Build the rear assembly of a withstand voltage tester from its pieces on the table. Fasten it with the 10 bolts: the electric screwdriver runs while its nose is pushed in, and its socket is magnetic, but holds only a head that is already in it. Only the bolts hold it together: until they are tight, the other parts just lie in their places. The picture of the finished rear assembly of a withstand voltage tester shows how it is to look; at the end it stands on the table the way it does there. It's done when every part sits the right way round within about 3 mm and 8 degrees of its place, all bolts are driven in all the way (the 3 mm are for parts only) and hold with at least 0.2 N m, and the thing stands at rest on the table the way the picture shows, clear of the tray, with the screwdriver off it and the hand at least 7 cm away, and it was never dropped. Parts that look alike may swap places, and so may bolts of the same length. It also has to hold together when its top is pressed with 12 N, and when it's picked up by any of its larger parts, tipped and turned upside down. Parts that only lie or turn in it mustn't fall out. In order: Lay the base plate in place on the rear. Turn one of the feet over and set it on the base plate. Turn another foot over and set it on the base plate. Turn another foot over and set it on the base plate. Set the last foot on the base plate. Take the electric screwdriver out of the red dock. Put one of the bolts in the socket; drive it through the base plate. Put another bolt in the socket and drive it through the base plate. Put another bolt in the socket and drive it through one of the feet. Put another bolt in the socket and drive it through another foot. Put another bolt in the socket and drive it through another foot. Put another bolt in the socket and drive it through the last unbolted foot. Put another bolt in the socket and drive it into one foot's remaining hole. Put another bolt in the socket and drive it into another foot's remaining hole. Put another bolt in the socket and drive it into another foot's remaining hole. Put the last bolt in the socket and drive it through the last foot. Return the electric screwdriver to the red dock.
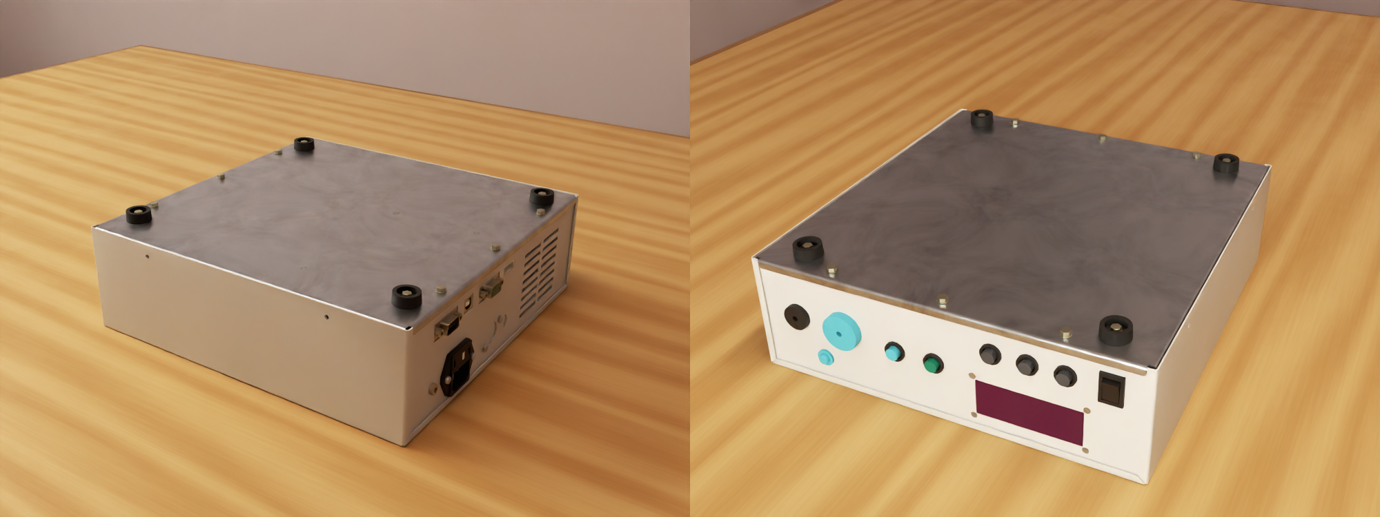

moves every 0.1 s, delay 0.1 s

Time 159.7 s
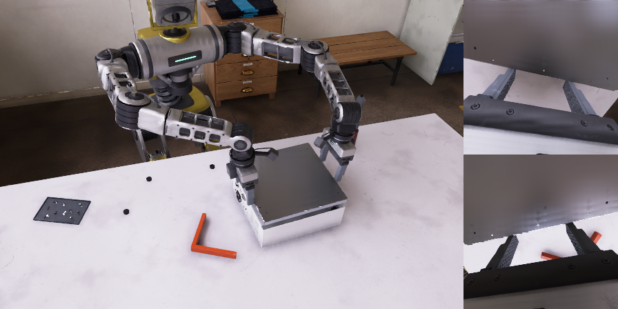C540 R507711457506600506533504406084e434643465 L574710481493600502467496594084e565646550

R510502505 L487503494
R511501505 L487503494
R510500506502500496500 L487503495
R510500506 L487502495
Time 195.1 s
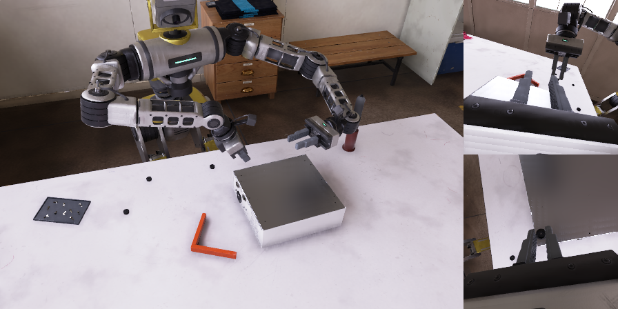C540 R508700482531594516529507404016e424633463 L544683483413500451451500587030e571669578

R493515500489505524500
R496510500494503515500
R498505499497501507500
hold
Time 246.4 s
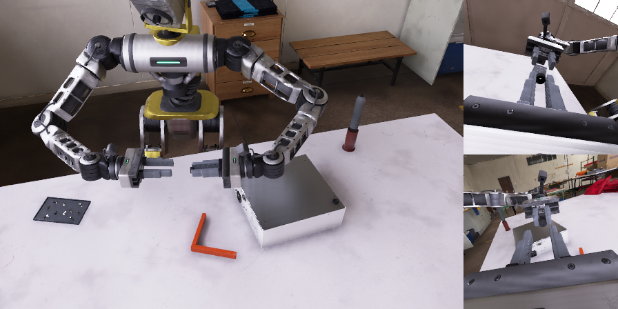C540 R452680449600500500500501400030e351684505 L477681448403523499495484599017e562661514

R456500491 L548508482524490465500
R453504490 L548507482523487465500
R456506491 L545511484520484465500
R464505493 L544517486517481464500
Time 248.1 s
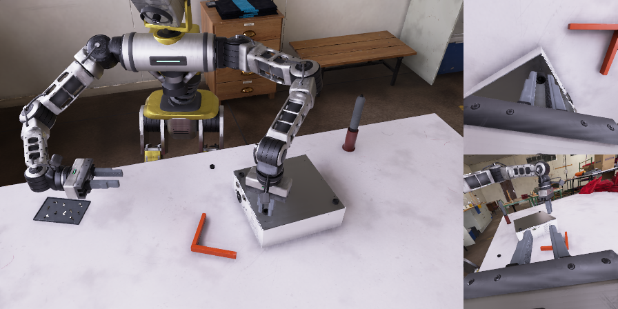C540 R423683443600500500500500400030e343681511 L522706434499600501409499541017e550638499

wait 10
L500501500
L500503500
L500506501
L500510501
L500514501
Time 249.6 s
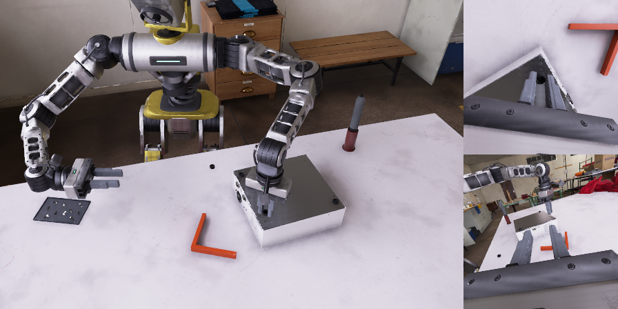C540 R423683443600500500500500400030e343681511 L522707435500600501409499541017e550639499

L500515501
L500513500
L500511500
L500508500
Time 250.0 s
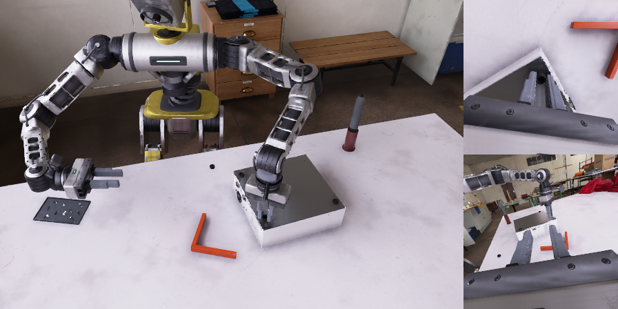C540 R423683443600500500500500400030e343681511 L522714435499600501409499541017e550641499

L500505500
hold
L500502500
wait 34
L500502499
hold
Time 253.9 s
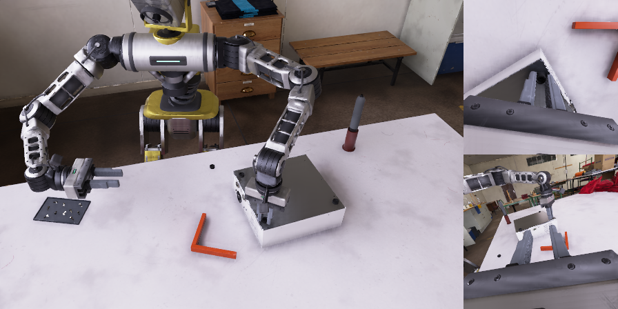C540 R423683443600500500500500400030e343681511 L522715435499600501409499541017e550642499

hold
hold
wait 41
L500502499500500500515
L500502499500500500513
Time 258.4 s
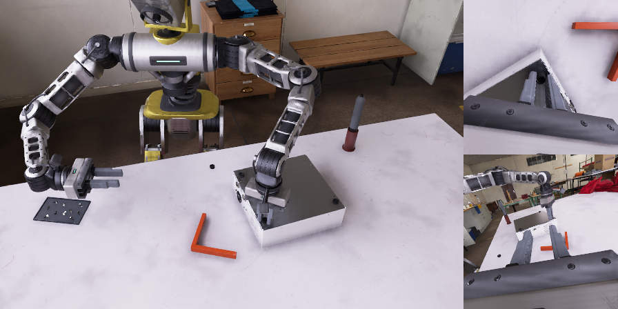C540 R423683443600500500500500400030e343681511 L522715435499600501409499541028e549642498

L500502500
hold
hold
hold
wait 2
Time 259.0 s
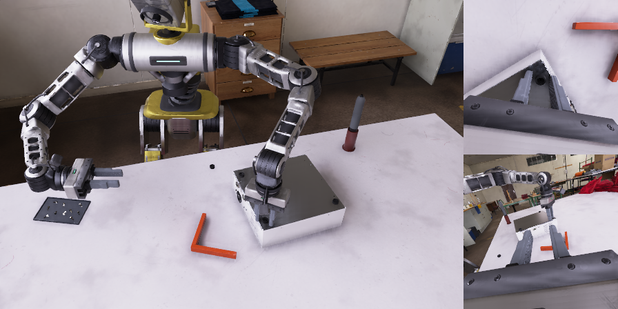C540 R423683443600500500500500400030e343681511 L522716435499600501409499541030e549642498

L500498500
L501495500
L500492500
L500489500
L500489499
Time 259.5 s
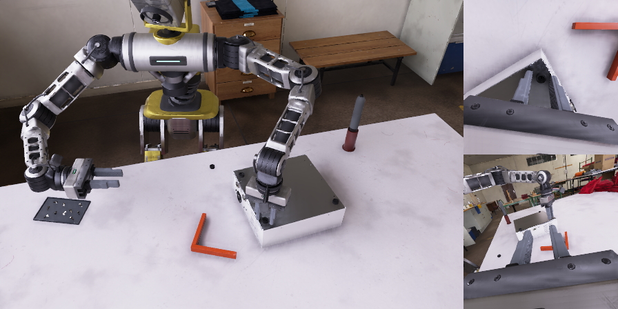C540 R423683443600500500500500400030e343681511 L522712435499600501409499541030e550641499

L500491499
L499494500
L499497500
hold
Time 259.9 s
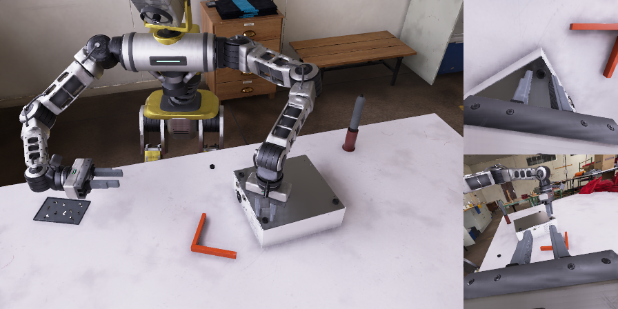C540 R423683443600500500500500400030e343681511 L522709434499600501409499541030e550640499

hold
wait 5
B499500502
R504500499500499500500 L504500502 B496500511
R511500498500497500500 L512500507500498500500 B491500524
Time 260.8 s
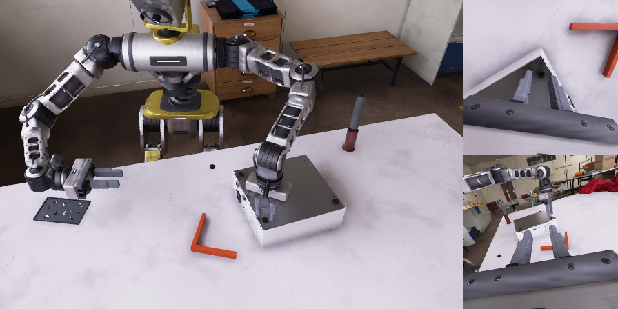C540 R425683443600500502502500400030e344681510 L524710436500600501408499540030e551640501

R520499498500495500500 L522500513499495500500 B486500539
R525499499500495500500 L526500516499494500500e517496519 B481499551
R525500500500495500500e518500485 L525499517500495500500 B478498560
R521499500500495500500 L520499517500495500500 B476498566
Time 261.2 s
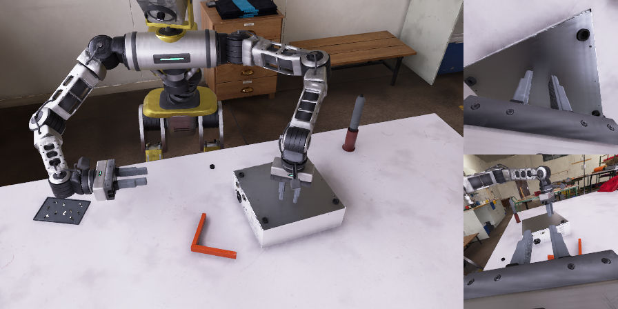C540 R453683450597499524524501403030e361682498 L551710464500600500402500518030e565638533

R517499501499496500500 L515499514500496500500 B474499571
R513502502 L510502511 B474499572
R506500502500499500500 L505500506500499500500 B475498569
R498500499500500500500 L499499500 B477498564
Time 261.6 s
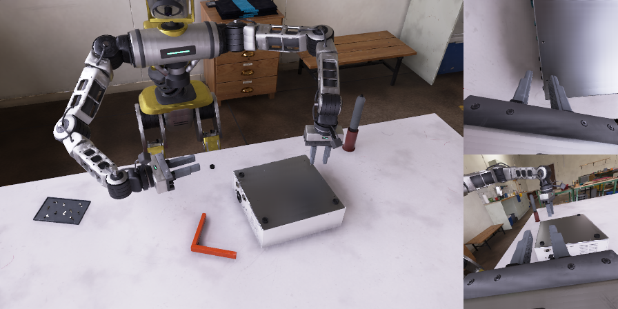C540 R483683467587500549549500413030e383682491 L574710506499600500400499492030e570638577

R493500497500502500500 L495499493501501500500 B480499556
R489500496500503500500 L492500487501503500500 B484499545
R484500493500504500500 L489501481500504500500 B488499533
R479500490500505500500 L487500476500505500500 B493500519
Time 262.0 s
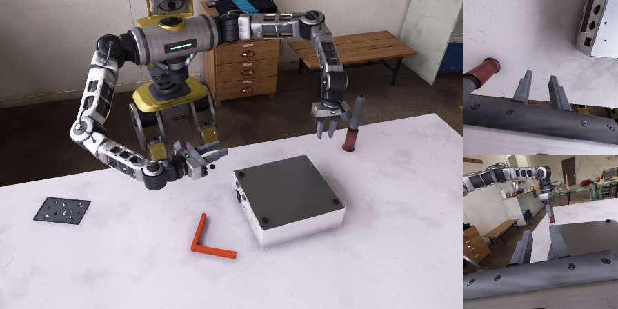C540 R492683479582500557557500418030e389682490 L578709528499600500402499482030e566638597

R476500489500506500500 L486500473500505500500
R478501490501505500500 L486501474500505500500
R483501493501504500500 L489500481500504500500
R491500497500502500500 L495499490500502500500
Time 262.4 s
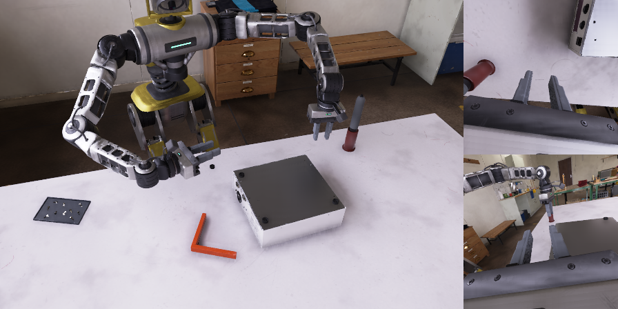C540 R484683476586499552552500414030e380681492 L573709519499600500401499488030e564638589

R497499499 L498500497500501500500
L499501499
R499500500 L499500499
hold
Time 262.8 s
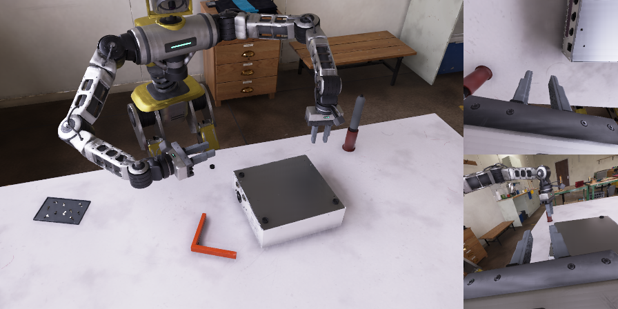C540 R483683476586500551551500414030e379681492 L572709518499600500401499489030e563639588

hold
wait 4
L498500500500501500506
L493500500500502500500
L486500500500504500500
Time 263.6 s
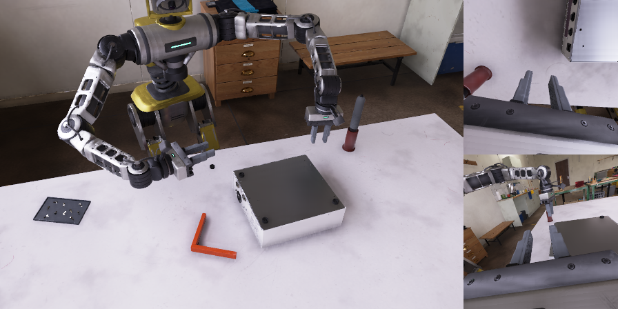C540 R483683476586500551551500414030e379681492 L571709518499600500401499490036e563638588

L477500499500508500500
L468500499500511500500
L458500498500513500500
L452501498500515500500
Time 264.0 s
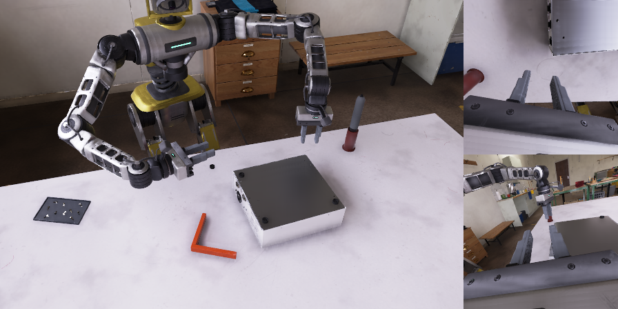C540 R483683476586500551551500414030e379681492 L560710517499600500400499503036e563637587

L450501499500516500500
L450500499500516500500
L450499499500516501500e492494484
L451499498500516501500
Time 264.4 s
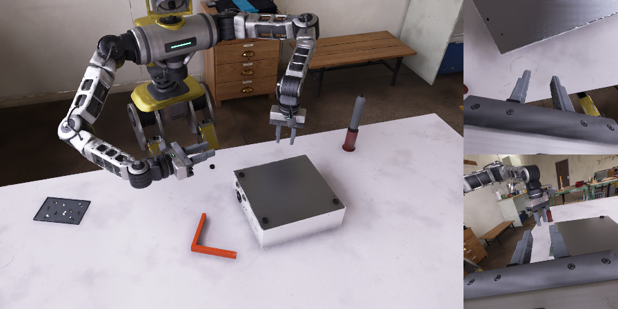C540 R483683476586500551551500414030e379681492 L535709516500600500405499530036e560636581

L452500498500515500500
L453501498500515500500
L452503499500515501500
L451505499500516501500
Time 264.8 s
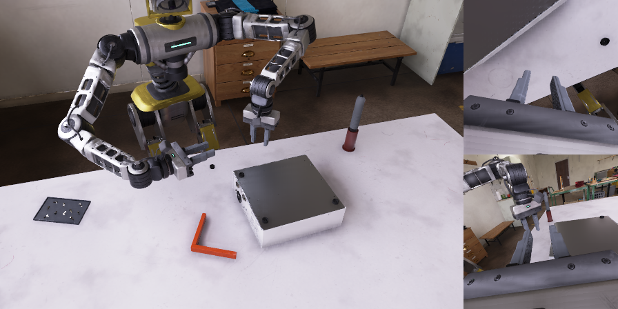C540 R483683476586500551551500414030e379681492 L516710515500600500413500549036e555635571

L452510498500516500500
L454515498500516500500
L455521500500516500500e475509473
L458525500499516500500
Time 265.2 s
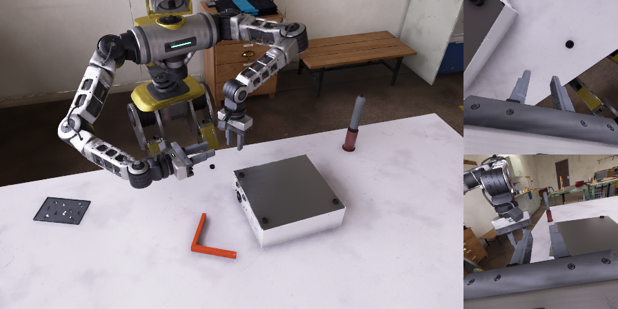C540 R483683476586500551551500414030e379681492 L495715515500600501428499569036e545638559

L464524500500514500500
L472519499500511501500
L480513499500508501500
L488508499499505500500
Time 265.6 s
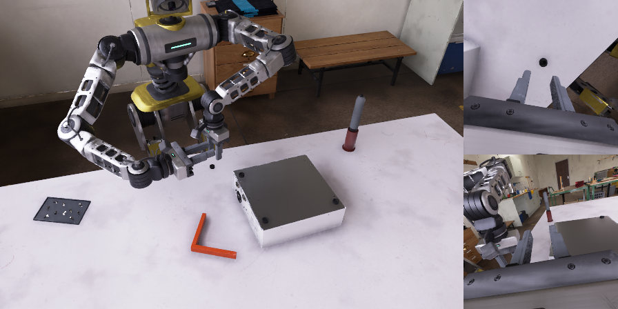C540 R483683476586500551551500414030e379682492 L481725514500600501442499582036e536644551

L495504500
hold
hold
hold
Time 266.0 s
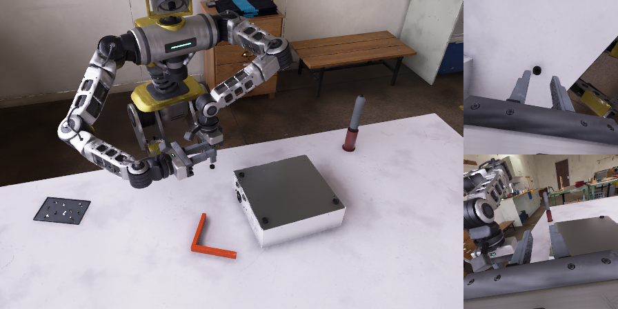C540 R483683476586500551551500414030e379682492 L478726514500600500445500583036e535644551

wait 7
L500501500
L501503499
L502507499
L503512499
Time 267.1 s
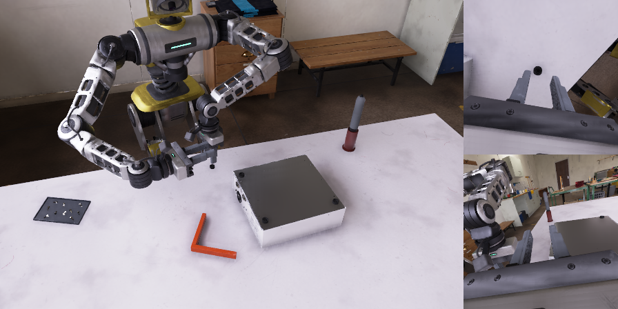C540 R483683476586500551551500414030e379682492 L479728514500600500445500583036e535645551

L504516498
L503516498
L502514499
L501510500
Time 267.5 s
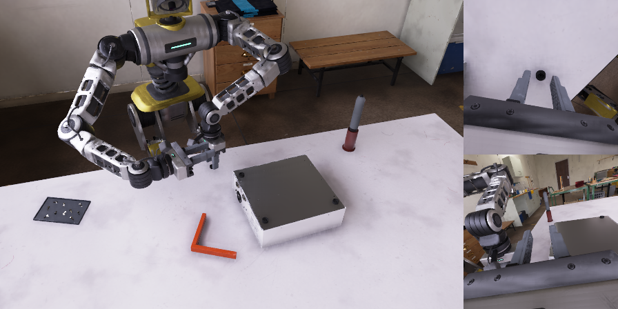C540 R483683476586500551551500414030e379682492 L480735513500600500445500583036e535649550

L500505500
hold
hold
L500500500500500500473
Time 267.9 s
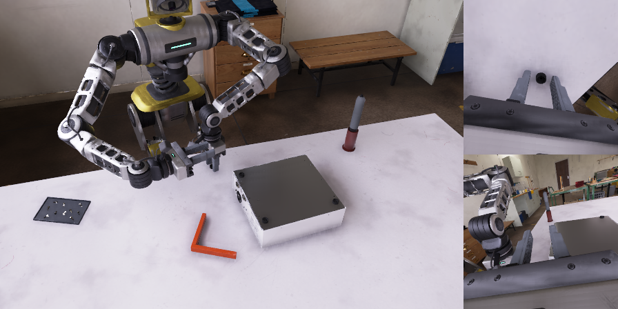C540 R483683476586500551551500414030e379682492 L480736513500600500445500583036e535650550

hold
hold
L500501499
hold
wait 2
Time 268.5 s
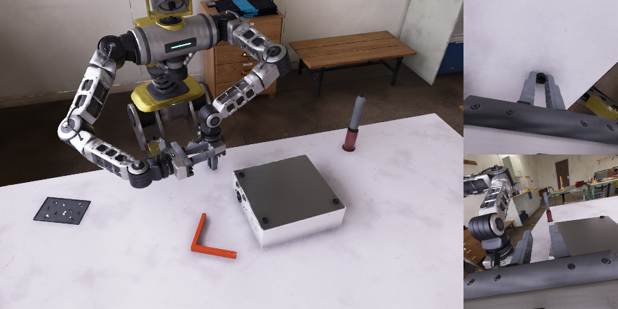C540 R483683476586500551551500414030e379682492 L480736513500600500445500583017e534650550

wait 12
L500499500
L500495500
L502490500
L506485499
L514481497501499500500
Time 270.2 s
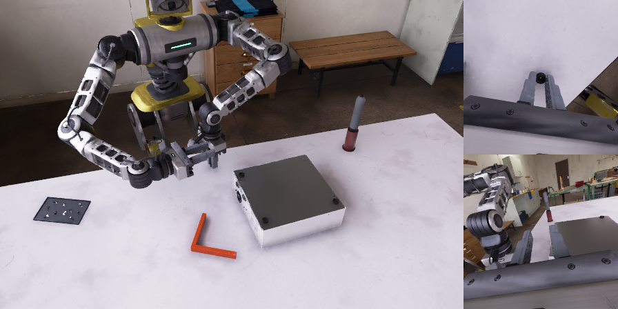C540 R483683476586500551551500414030e379682492 L481731513500600500445500583017e536648551

L525477496501498500500
L533476495500497500500
L537477494500496500500
L540480493500496500500
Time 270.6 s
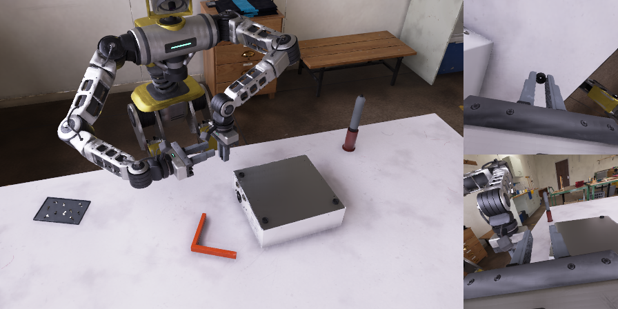C540 R483683476586500551551500414030e379682492 L495721511500600500441500581017e544642558

L544483492500497500500e518489519
L545485492500497500500
L543486491500496500500
L543486492501496500500
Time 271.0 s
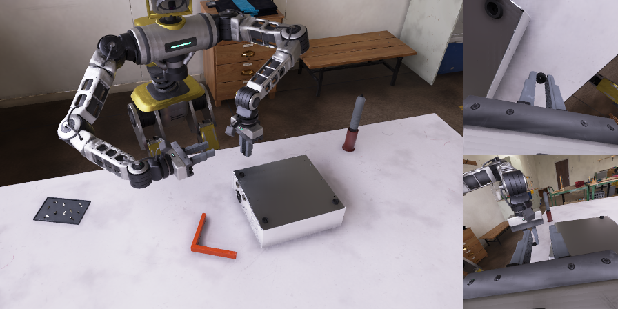C540 R483683476586500551551500414030e379681492 L514714508499600500437499577017e551638566

L545486493500496499500
L545487493500496499500
L543488492500497500500
L542490491500497500500
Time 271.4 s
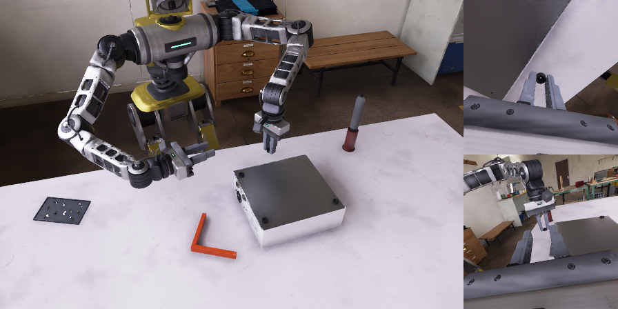C540 R483683476586500551551500414030e379681492 L536708504499600500432499573017e555637572

L545493489500496499500
L545496490500496499500
L540499493500497500500
L531501495500498500500
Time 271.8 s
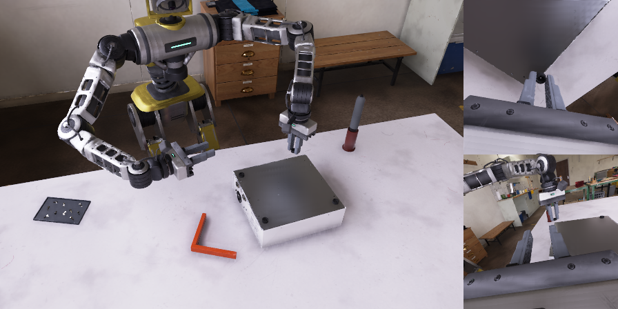C540 R483683476586500551551500414030e379681492 L555706501499600501428499570017e555639572

L520501497
L510500498500499499500
L504500499
hold
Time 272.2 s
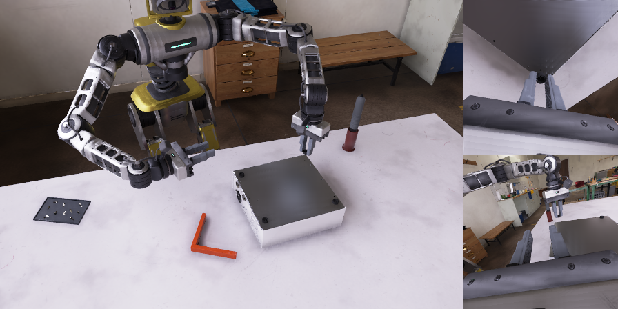C540 R483683476586500551551500414030e379681492 L559706500500600501427499569017e555640571

hold
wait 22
L500502500
L501504500
L501508501
